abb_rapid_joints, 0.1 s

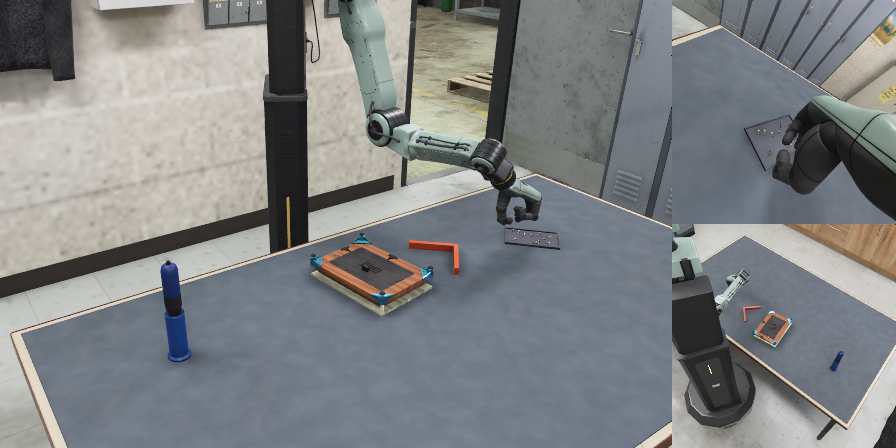R joints 51 14 83 37 -84 -66, 499 -302 59, 2 6 -100, 96 29 4, 2, tips 22 41 129, 24 71 131, 8 52 89, -14 48 79. Torso joints 708. Base. Camera -108 -1847 836, 7 89 -44, 100 -7 1
MoveAbsJ [50.6,14.0,83.2,36.9,-84.1,-66.0], vmax, fine, tool0;
g_MoveTo 1.9;
Set_thumb [22.0,40.7,128.9];
Set_index [24.0,71.3,130.7];
Set_middle [8.3,52.2,88.9];
Set_ring [-13.7,48.4,79.2];
Set_torso [708.3];
Set_base [0.0,0.0,0.0];

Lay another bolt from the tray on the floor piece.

MoveAbsJ [47.1,20.0,73.2,38.1,-84.2,-72.8], vmax, fine, tool0;
g_MoveTo 1.7;
Set_thumb [22.0,41.1,128.7];
Set_index [24.0,71.2,130.6];
Set_middle [8.2,52.3,88.7];
Set_ring [-13.7,48.3,79.0];
Set_base [-0.3,0.0,0.0];
